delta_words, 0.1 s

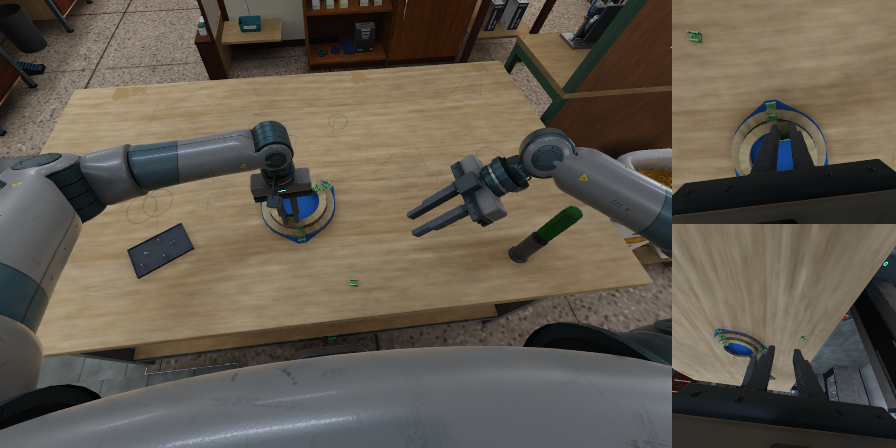R 177 545 321, -64 76 -7, 11 0 -99, 34. L -120 649 397, 0 100 0, -99 0 -17, 19. Camera 699, 0 86 50, 100 0 0

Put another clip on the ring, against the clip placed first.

R right 0 tipaway 0 L right 19 down 2 near 7 close 9
